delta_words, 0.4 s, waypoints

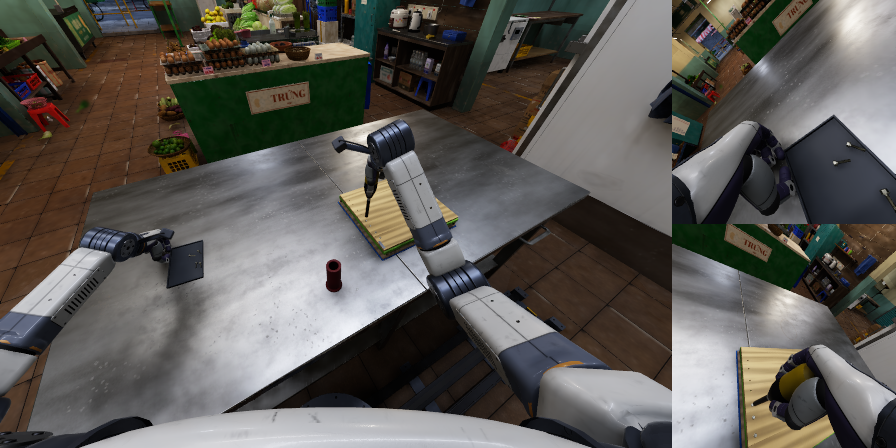R 99 410 515, -5 100 3, 17 -2 98, 27, tips 15 24 124, 24 65 125, 6 66 125, -10 43 56, -22 42 51. L -537 602 408, -1 100 0, 36 0 -93, 3, tips 17 -33 106, 18 -59 108, 7 -44 74, -10 -41 66, -22 -39 60. Base. Head 0 48. Camera 598, 0 74 67, 100 0 0

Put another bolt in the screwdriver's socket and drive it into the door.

R right 0 tipaway 0 close 15t503529490i498486495m501488495r500500500l501499501 L right 13 away 9 cw 6 open 1t501499501i500499501m500500500r500500500l500500499 B500500500 E497502
